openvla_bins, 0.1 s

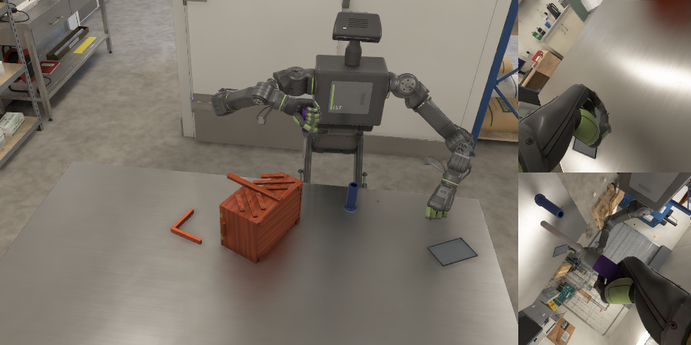R 199 -148 1736, 58 66 -47, 75 -21 63, 0, tips 35 61 104, 19 35 71, 5 34 71, -9 31 66, -22 38 54. L 628 166 1888, 1 80 60, 62 -48 62, 0, tips 18 -41 105, 19 -53 107, 7 -45 63, -10 -43 56, -22 -42 51. Base. Camera 2090, 1 -80 -60

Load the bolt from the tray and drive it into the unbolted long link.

128 128 128 128 128 128 0 128 128 128 128 128 128 128 128 128 128 128 128 128 128 128 127 127 132 129 145 140 0 128 128 128 128 128 128 128 128 128 128 128 128 128 128 128 128 128 128
